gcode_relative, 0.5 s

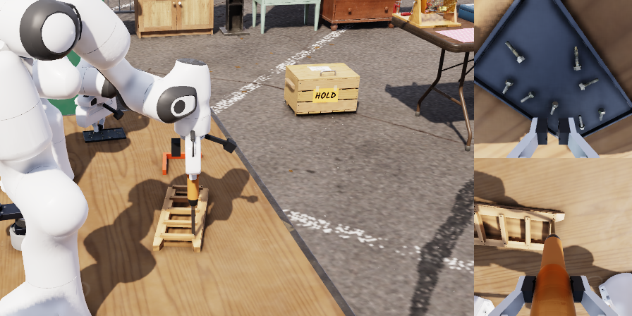R 415 -127 227, 0 0 -100, -20 -98 0, 34. L 239 685 27, 0 0 -100, -65 -76 0, 10. Camera 111 -1511 940, 26 86 -43, 96 -28 2

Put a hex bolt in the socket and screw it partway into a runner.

T1 G91 G1 X0.0 Y0.0 Z0.0 A0.0 B0.0 C0.0 S0.0
T2 G91 G1 X0.9 Y0.0 Z-8.7 A0.0 B0.0 C-0.5 S10.4
